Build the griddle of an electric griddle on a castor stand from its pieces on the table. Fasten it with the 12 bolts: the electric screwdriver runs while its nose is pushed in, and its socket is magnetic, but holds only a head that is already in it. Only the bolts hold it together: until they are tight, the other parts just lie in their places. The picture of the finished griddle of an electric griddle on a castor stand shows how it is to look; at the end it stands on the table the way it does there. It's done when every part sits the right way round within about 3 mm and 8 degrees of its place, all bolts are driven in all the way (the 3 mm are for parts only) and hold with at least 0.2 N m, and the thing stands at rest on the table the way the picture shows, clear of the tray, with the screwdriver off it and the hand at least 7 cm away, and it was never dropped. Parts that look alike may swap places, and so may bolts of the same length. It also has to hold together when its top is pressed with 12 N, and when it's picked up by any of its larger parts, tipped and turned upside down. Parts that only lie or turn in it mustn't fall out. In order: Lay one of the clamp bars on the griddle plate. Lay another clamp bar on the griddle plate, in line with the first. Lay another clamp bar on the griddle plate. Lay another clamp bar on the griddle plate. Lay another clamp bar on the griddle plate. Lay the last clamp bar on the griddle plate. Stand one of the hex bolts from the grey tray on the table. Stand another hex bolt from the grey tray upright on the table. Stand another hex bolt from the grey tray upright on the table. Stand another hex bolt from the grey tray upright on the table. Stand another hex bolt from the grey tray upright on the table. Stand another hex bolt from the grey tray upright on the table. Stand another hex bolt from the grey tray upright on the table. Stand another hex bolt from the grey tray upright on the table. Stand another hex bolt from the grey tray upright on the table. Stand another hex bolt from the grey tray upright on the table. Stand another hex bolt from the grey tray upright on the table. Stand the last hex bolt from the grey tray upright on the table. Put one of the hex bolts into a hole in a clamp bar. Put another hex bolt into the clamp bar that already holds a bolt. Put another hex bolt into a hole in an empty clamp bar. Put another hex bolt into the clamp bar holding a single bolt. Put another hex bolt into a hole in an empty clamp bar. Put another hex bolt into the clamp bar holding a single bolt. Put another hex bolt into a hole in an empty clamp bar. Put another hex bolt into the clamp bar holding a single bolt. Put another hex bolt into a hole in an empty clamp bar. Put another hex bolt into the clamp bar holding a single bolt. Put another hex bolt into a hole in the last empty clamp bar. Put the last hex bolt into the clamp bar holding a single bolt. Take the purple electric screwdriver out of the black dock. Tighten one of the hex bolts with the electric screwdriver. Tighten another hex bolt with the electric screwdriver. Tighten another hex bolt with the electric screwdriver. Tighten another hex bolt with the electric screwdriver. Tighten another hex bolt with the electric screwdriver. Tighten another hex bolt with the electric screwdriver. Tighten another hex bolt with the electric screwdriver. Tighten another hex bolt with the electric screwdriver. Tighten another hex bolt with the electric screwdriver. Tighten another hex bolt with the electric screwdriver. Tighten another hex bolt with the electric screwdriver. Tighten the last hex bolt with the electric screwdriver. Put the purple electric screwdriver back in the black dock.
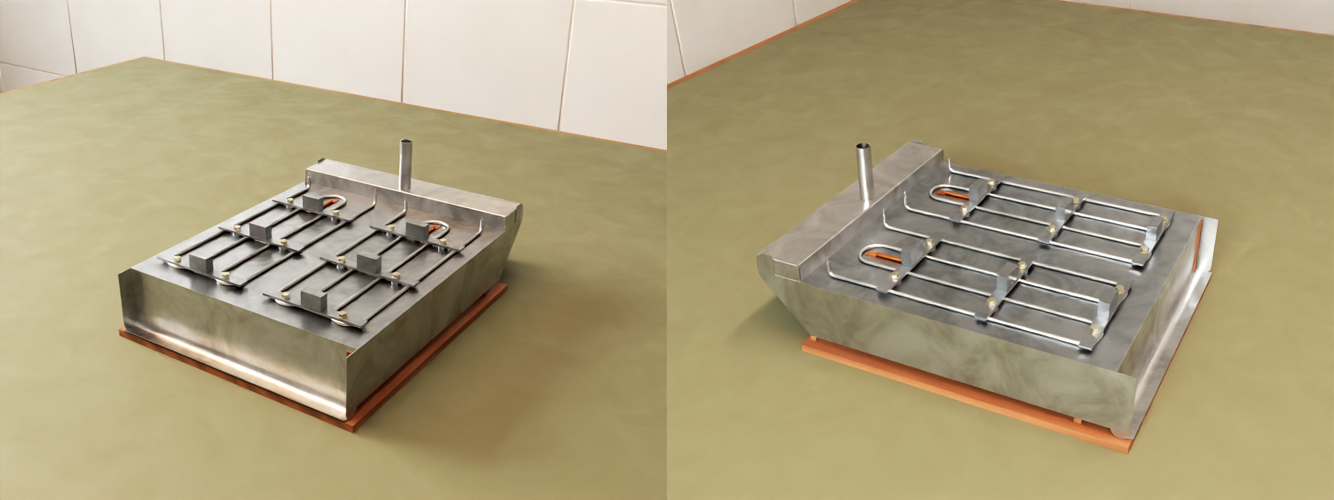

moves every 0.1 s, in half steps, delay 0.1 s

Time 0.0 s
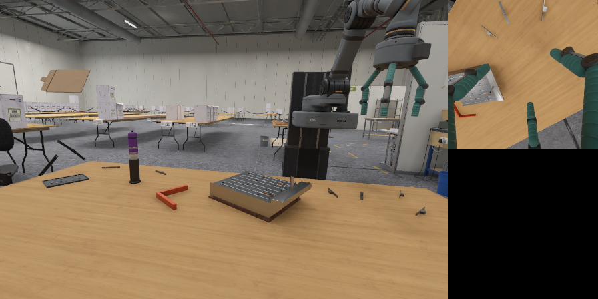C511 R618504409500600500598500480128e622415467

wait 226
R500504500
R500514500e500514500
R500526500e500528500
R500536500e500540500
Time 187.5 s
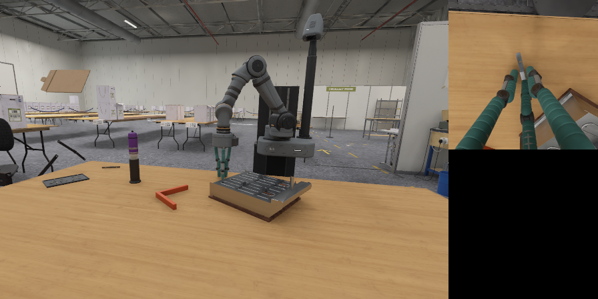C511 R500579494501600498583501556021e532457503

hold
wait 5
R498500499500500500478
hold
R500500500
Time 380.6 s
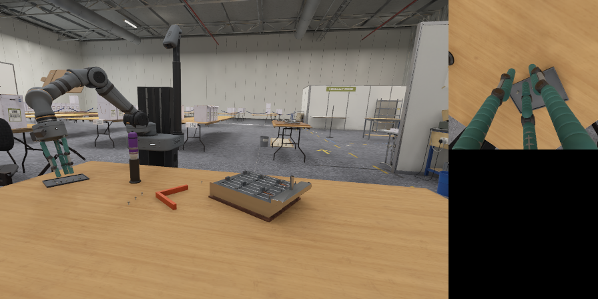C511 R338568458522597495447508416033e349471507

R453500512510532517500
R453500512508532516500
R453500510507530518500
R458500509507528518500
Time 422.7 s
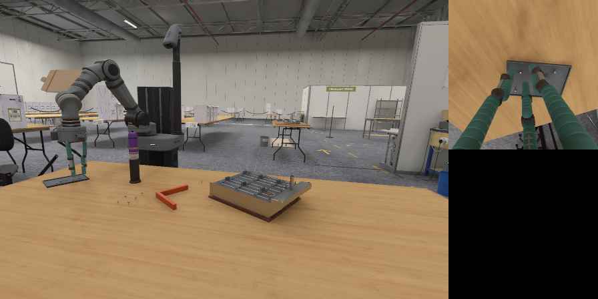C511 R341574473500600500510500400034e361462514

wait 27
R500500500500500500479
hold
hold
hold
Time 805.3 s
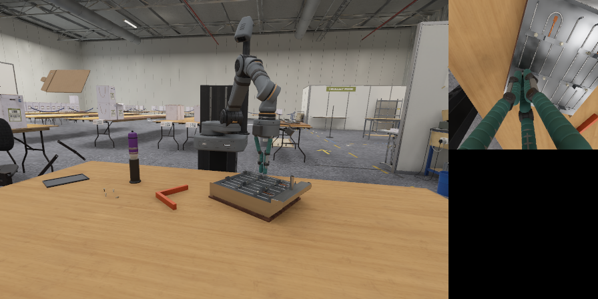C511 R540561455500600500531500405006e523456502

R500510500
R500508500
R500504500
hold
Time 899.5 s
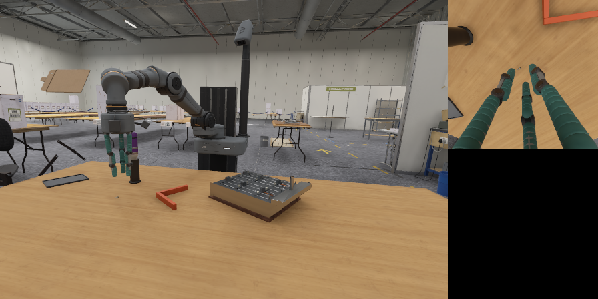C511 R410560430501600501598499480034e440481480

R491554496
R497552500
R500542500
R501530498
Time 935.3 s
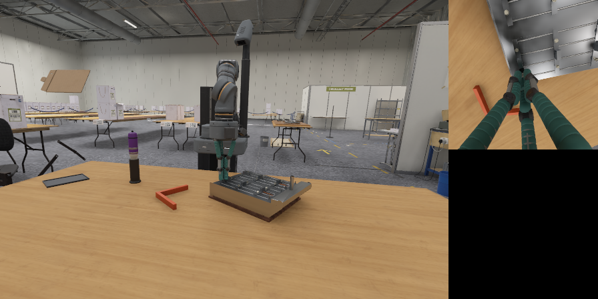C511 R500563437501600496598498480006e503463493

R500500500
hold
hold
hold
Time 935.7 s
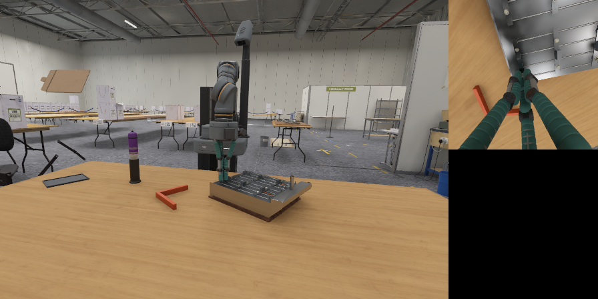C511 R500563437501600496598498480006e503464493

hold
hold
hold
hold
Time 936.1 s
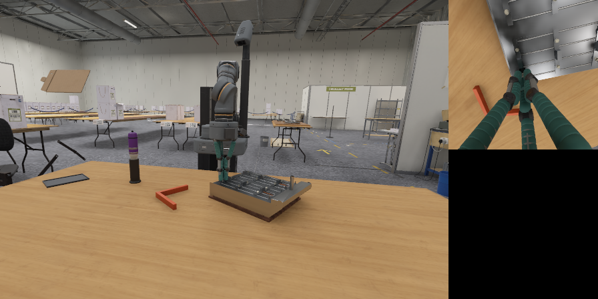C511 R500563437501600496598499480006e503464493

hold
hold
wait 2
R500504500
R500508500
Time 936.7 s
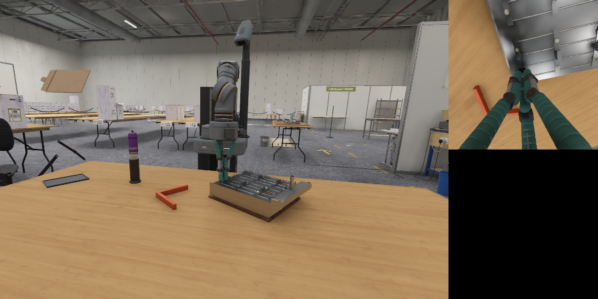C511 R500563437501600496598498480006e503464493

R500500500
hold
hold
hold
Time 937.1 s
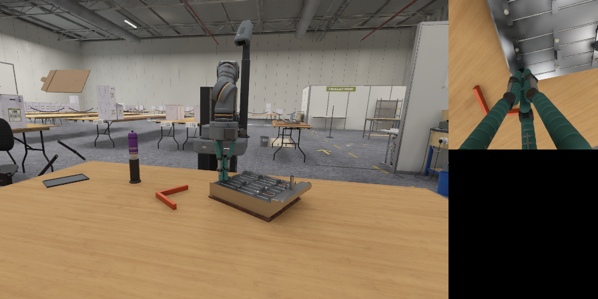C511 R500563437501600496598499480006e503464493

hold
hold
hold
hold
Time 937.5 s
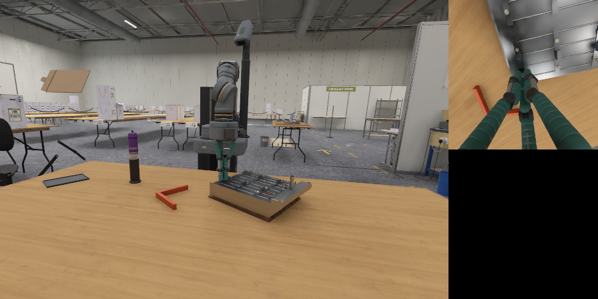C511 R500563437501600496598499480006e503464493

hold
hold
hold
hold
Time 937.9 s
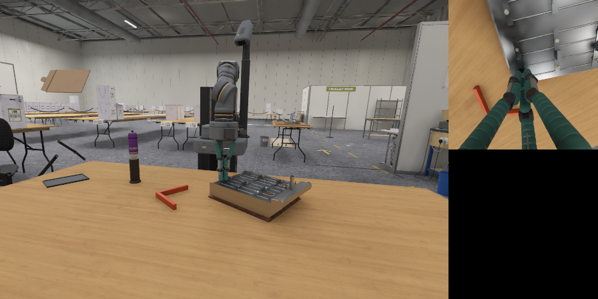C511 R500563437501600496598499480006e503463493

R502502501
R503502502
hold
hold
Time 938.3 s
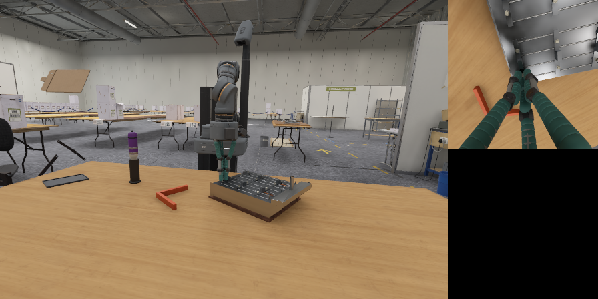C511 R501563437501600496598499480006e503463493

hold
hold
hold
hold
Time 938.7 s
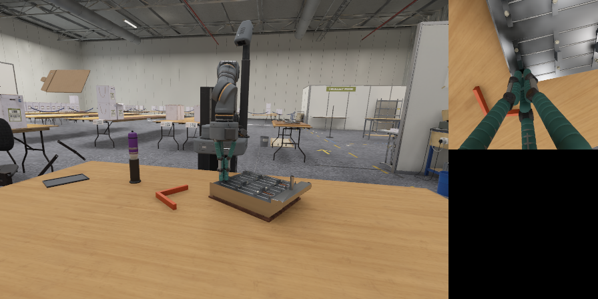C511 R501563437501600496598499480006e503463493

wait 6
R500502500
R500506500
R500508500
R500508500e500510503
R500500500e500500500
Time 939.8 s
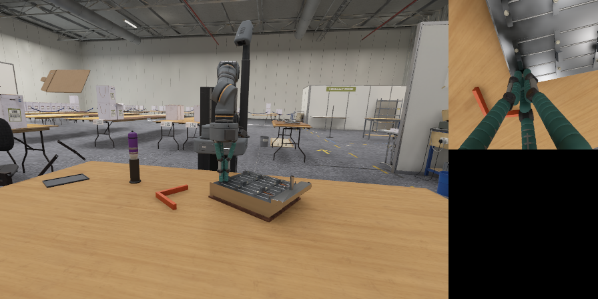C511 R501564437501600496598498480006e503464493

hold
hold
hold
hold
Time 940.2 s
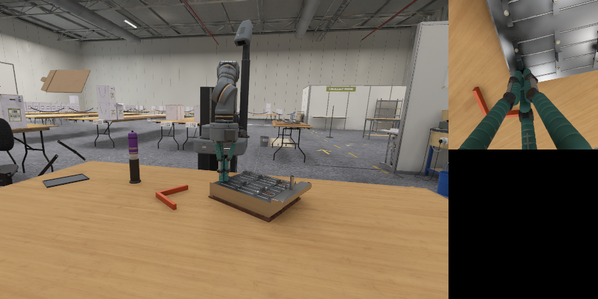C511 R500564437501600496598498480006e503464493

hold
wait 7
R498502499498500499500
hold
R500504497
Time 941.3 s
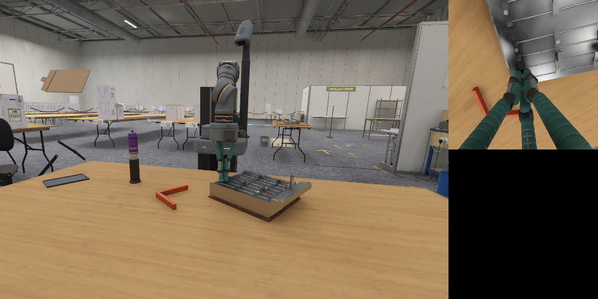C511 R500564437501600496598498480006e503464493

hold
hold
R502502497
hold
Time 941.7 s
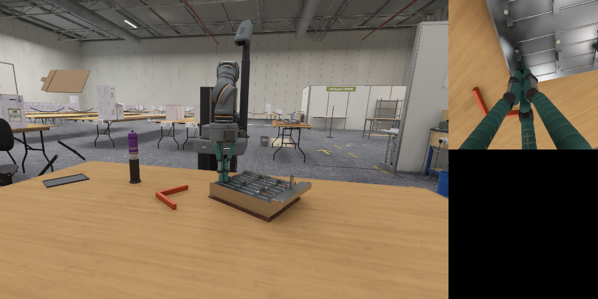C511 R500564437501600496598498480006e503464493

R503502500
hold
R502502501
hold
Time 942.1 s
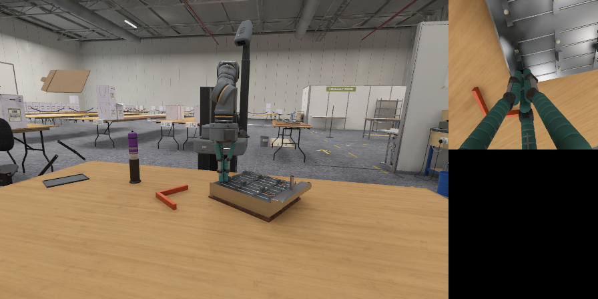C511 R500564437501600495598498480006e503464493

R500502503
hold
R499502502
hold
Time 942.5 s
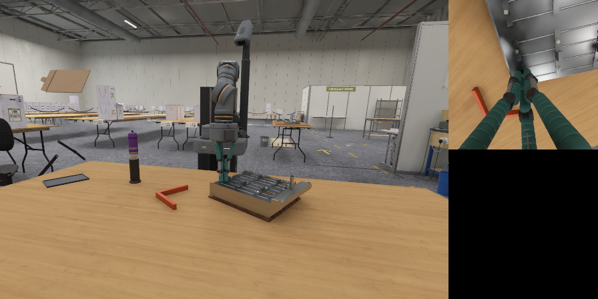C511 R500564437501600495598498480006e503463493

R497502500
hold
R498502499
hold
R500502497
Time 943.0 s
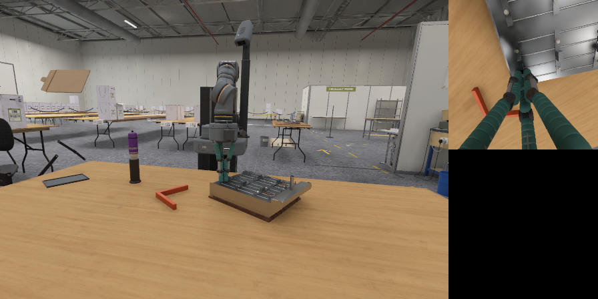C511 R500564437501600496598498480006e503464493

hold
hold
R500502497
R501502498
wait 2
R503502500
R502502501
hold
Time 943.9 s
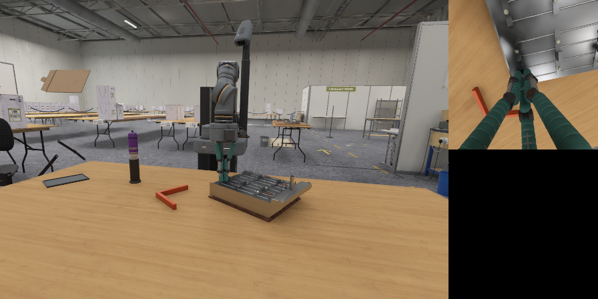C511 R500564437501600495598498480006e503464493

R499502502
hold
R498502499
hold
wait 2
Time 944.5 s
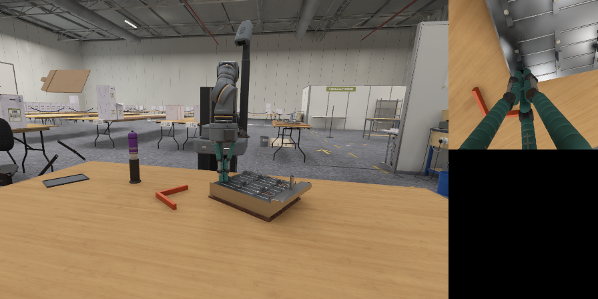C511 R500564437501600496598498480006e503464493

R500500500
hold
hold
R500498500500500500515
R500498500500500500506
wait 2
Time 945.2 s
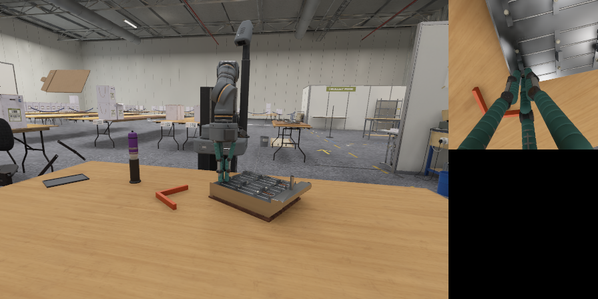C511 R500564437501600496598498480012e503463493

hold
R501498498
R500494500500500500522
R500486500
R500478500
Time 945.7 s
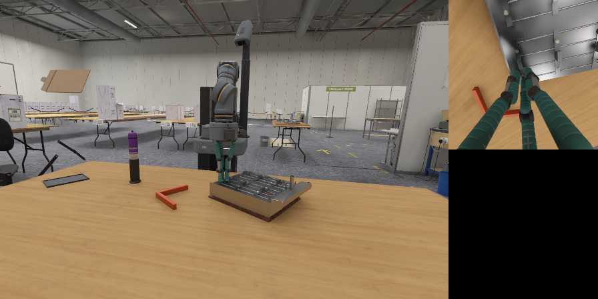C511 R500563437501600496598498480014e503463493

R501478498
R500484497
R498492499
hold
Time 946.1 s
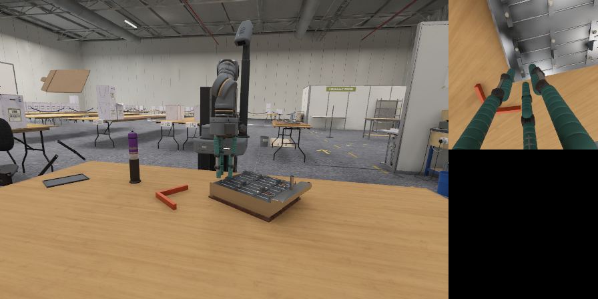C511 R500558437501600496598498480034e503462495

hold
R502500501
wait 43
R500498500
R500490500
R498474499e500474500
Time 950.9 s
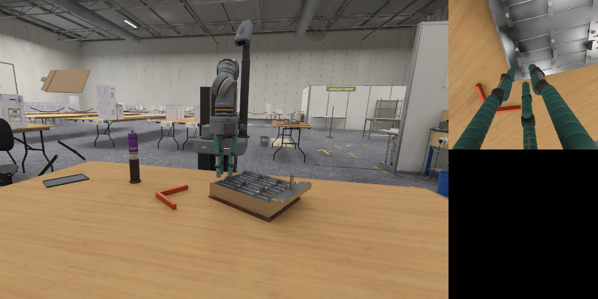C511 R501557437501600496598498480034e503462495

R500458500e500454497
R500450500e502444497
R500452500e502448497
R500460500e504454495
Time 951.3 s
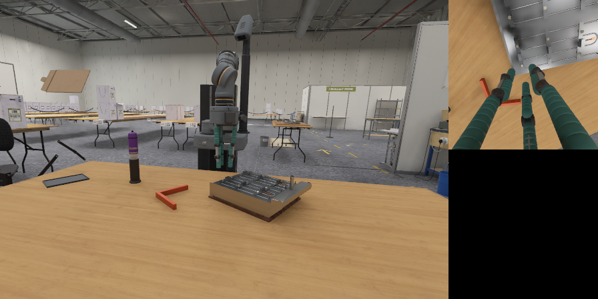C511 R500547437501600496598498480034e502452495

R500474500e505468496
hold
hold
hold
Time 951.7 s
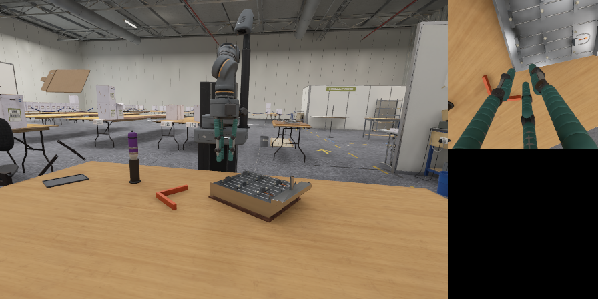C511 R501544437501600496598498480034e503448495

hold
hold
hold
hold
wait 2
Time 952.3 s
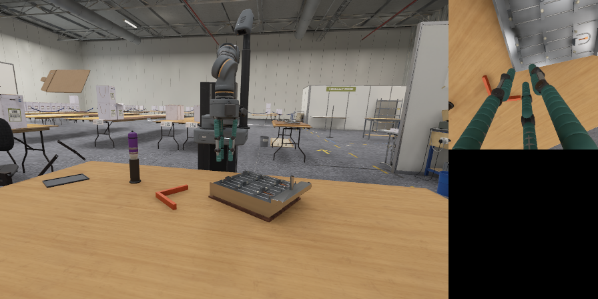C511 R500544437501600496598498480034e503448495

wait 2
R494498501500498500500
R488496503500494500500
R476494509500488500500
R464490515502482501500
R451484518502474501500
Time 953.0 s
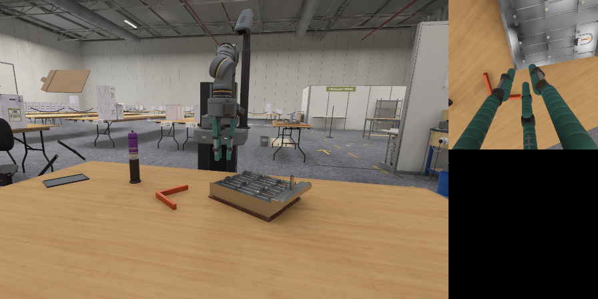C511 R497543438501600496599498487034e500446496

R440482523502468501538
R434480525500464503500
R430480527500462503500
R430480527502464501500
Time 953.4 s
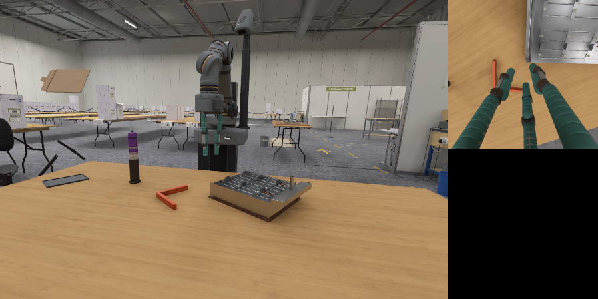C511 R483539444501600496599500512046e493442501

R430480527502464501500
R430480527502462501500
R432480527503462502500
R431480526503464502500
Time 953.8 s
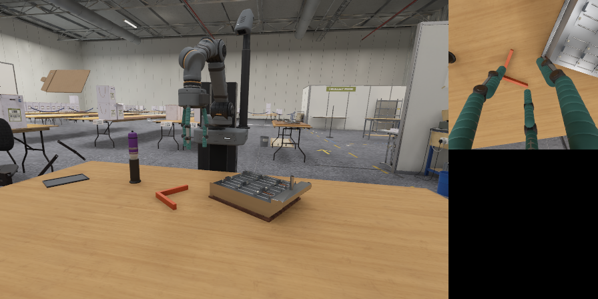C511 R470535449502600496593500536072e486440504

R431480526502464501500
R428480526502462501500
R428480526502462501500
R429480524502464501500
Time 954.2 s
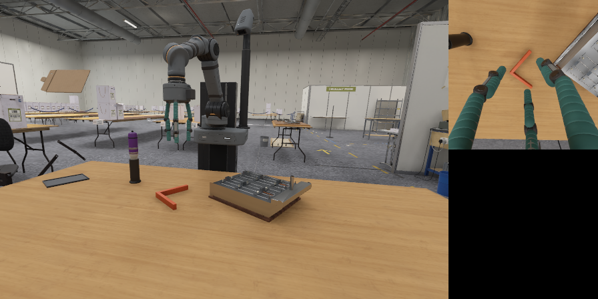C511 R452530455501600498577501564072e476438508

R430480527502464501500
R430480527502462501500
R430480527502462501500
R431480526502464501500
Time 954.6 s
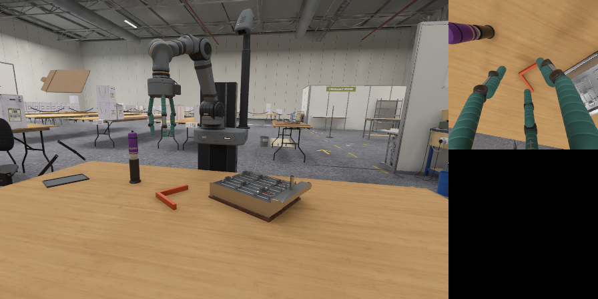C511 R437525461501600498556501583072e467438510

R431480526502464501500
R430482527502462501500e464504505
R431482526500462500500
R434480525500464500500
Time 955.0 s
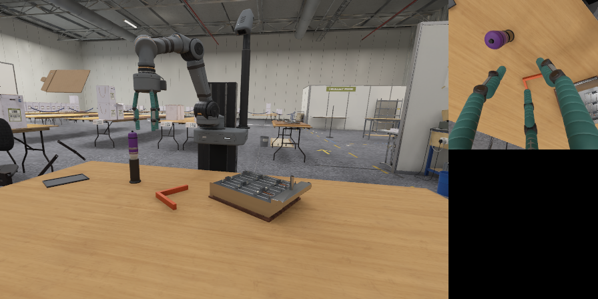C511 R421521467501600499530501596072e458438512

R435480524502466501500
R443484520502470501500
R455488516500476500500
R469494512499484502500
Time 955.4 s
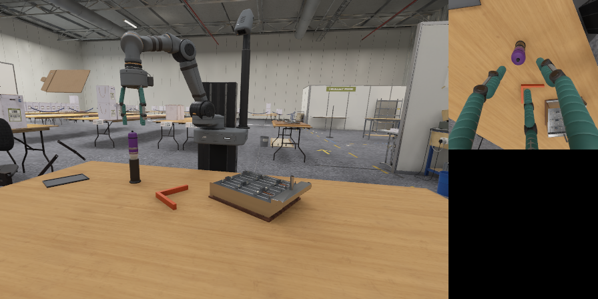C511 R408517472501600500505500600072e449439513

R480500507499490502500
R489504504
R496506502502498501500
hold
